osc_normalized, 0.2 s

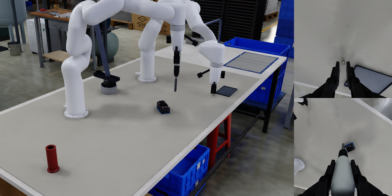R 443 55 295, 3 2 -100, 44 -90 0, 36. L 547 352 44, 0 0 -100, -38 93 0, 16. Camera 1234 -1352 788, -52 75 -41, 82 58 2

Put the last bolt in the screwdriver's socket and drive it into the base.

[0.000, 0.000, 0.000, 0.000, 0.000, 0.000, 1.00, 0.048, 0.020, 0.066, -0.001, 0.000, 0.103, 0.64]
